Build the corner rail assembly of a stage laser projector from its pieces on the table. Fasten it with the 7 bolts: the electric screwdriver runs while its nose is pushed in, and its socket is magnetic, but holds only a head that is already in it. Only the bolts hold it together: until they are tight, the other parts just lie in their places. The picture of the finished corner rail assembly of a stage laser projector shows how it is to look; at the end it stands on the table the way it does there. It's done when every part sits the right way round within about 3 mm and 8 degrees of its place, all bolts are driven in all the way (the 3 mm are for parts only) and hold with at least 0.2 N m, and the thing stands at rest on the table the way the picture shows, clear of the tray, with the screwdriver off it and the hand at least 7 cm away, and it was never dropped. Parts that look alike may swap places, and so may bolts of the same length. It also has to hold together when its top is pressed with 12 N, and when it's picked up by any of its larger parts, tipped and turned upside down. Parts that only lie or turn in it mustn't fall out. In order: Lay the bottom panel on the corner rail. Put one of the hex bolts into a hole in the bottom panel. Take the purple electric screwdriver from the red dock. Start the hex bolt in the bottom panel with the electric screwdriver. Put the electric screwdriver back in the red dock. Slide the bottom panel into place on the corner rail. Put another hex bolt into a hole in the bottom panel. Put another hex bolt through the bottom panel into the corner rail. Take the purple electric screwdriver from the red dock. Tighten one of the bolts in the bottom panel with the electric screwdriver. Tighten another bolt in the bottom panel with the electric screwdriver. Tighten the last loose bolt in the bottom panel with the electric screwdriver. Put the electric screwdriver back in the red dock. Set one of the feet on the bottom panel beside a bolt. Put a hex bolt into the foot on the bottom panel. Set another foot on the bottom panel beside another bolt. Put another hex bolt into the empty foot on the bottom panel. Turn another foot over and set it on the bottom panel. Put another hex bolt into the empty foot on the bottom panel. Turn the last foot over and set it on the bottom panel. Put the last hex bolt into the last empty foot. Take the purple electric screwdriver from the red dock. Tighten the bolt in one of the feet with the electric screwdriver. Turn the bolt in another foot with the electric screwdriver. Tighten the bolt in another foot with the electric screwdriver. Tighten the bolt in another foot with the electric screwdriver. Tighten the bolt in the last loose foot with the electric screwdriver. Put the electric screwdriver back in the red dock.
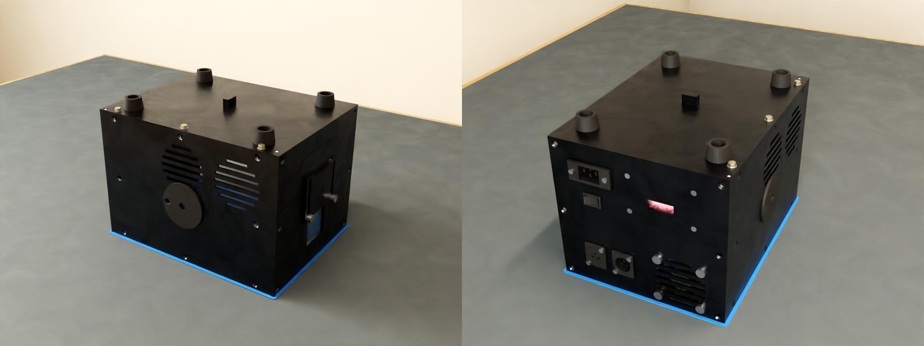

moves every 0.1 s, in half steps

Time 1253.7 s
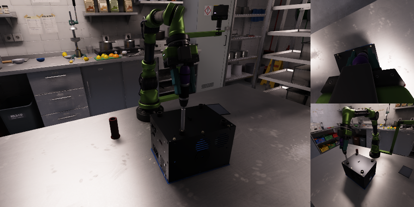C525 R521549372512591460403503478034e496503469

hold
R500504500
R500502500
R500500500
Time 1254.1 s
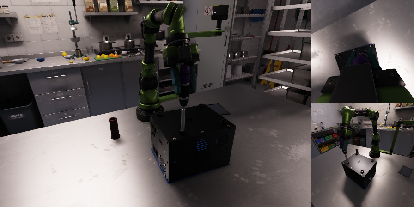C525 R521549372512591460403503478034e496503469

hold
hold
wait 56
R497502499501500497500
R493502497502500496500
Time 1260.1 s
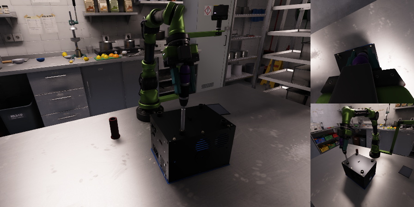C525 R521549372512591461402503478034e496503469

R497502495505500497500
R500504493507500500500
R505504492508500505500
R510504494505500509500
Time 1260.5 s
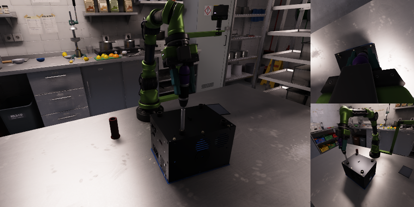C525 R521549370513592464403505478034e497504465

R512502500499500510500
R513502506494498509500
R507500512490498506500
R504496514489500502500
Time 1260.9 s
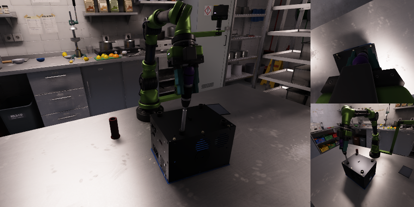C525 R523549371507592462403498478034e498504467

R497498514489500497500
R493496511490500492500
R487496506494500490500
R485496502498500489500
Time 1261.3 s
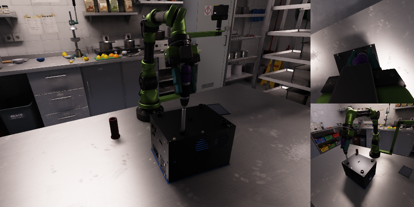C525 R522549373510589456402500478034e495502473

R486498497503500489500
R488498491506500491500
R491498489510500494500
R497500488511500498500
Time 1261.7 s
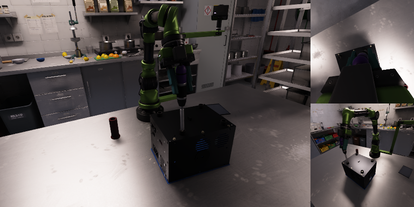C525 R519549372516590459403507478034e495502471

R504500488511500503500
R507500489509500506500
R510500494503500510500
R513500502497498511500
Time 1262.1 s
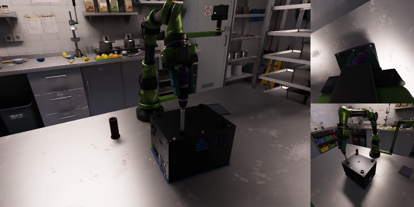C525 R521549370513593465403505478034e497504465

R510498508492498507500
R503498510492500502500
R500498507495500499500
R496498505498500497500
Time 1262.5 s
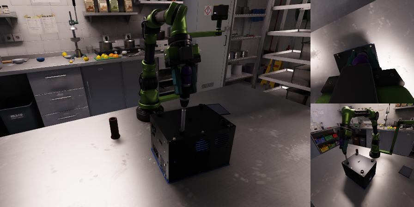C525 R522549371510592461403501478034e497503468

hold
R497498499
hold
hold
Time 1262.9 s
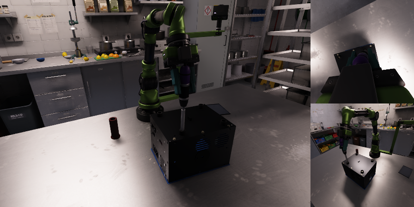C525 R521549371511591461403503478034e497503469

hold
hold
hold
hold
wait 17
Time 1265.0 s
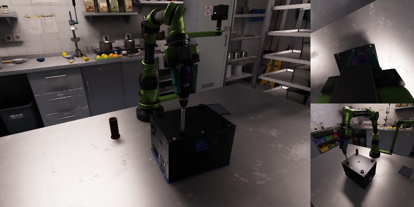C525 R521549371511591461403503478034e497503469

hold
hold
hold
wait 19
R498496501
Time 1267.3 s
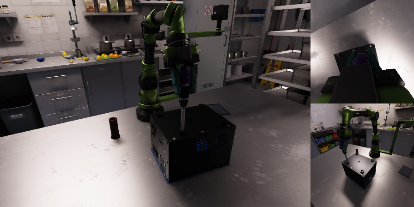C525 R521549371511591461403503478034e497503469

R496496500
R493496497
R491498496
R491498496
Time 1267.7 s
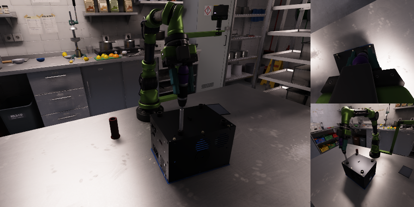C525 R520549371511591461403503478034e496503469

R491498496
R492498498
R489498497
R489498497
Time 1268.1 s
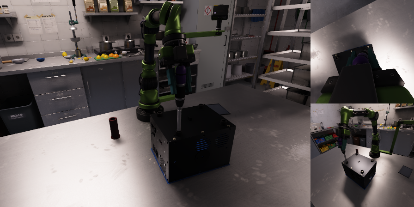C525 R518549370511591461403503478034e496503468

R491498496
R492498498
R492498498
R492500498
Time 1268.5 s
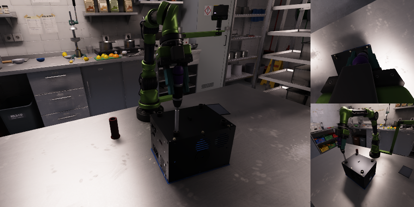C525 R516549370511591461403503478034e496503468

R492500498
R493500497
R496500498
R498502501
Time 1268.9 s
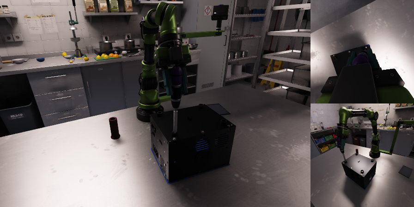C525 R515549369511591461403503478034e496503467

R499504503
R500504500
R502502499
R500502500
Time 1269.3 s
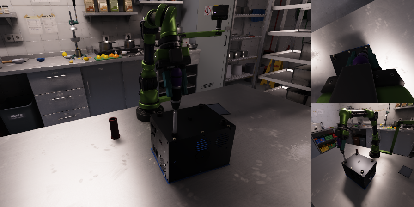C525 R515550369511591461403503478034e496503468

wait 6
R500502500
R500506500
R501510502
R501514502
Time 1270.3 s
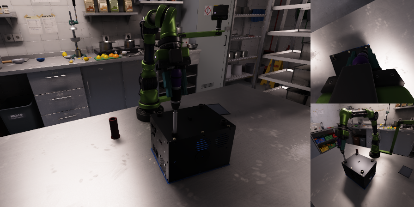C525 R515551369511591461403502478034e495503468

hold
hold
R500510500
R501512502
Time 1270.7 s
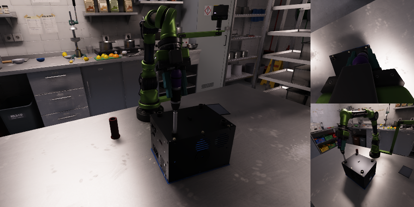C525 R515551369511591460403502478034e495503468

R501512502502500499500
hold
hold
hold
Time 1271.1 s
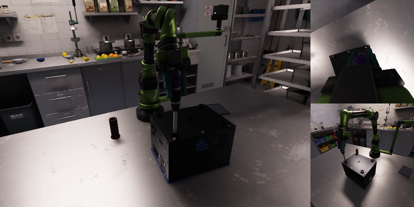C525 R515551369511591460403502478034e495503469

R501512502
hold
hold
R500512500
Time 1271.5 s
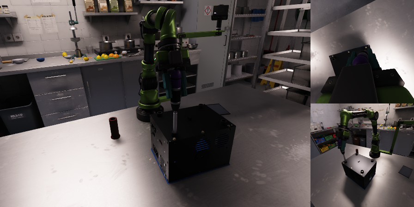C525 R515551369512591460403502478034e495503469

hold
hold
R501512502
hold
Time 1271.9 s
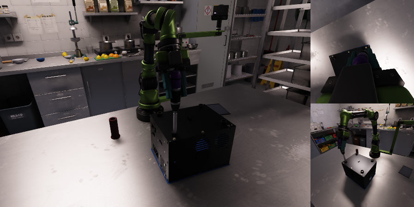C525 R515552369512591460403503478034e495503469

R503512501
hold
R501512502
R501512502
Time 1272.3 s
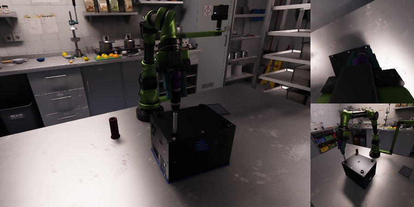C525 R515552369511591460403502478034e495503469

hold
R500512500
hold
R501512502
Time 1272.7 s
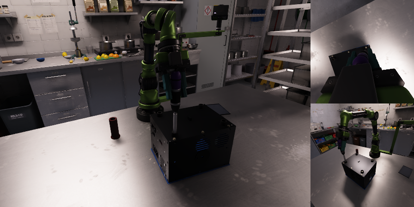C525 R515552369512591460403503478034e495503469

R503512501
hold
R500512500
hold
